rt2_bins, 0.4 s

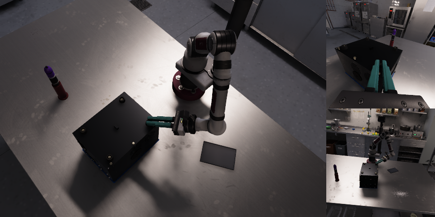R 339 93 207, 53 -78 -33, -83 -56 1, 8. Camera 618 413 1078, -35 -33 -88, -73 68 4

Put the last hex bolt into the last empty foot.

0 128 128 128 128 128 128 155
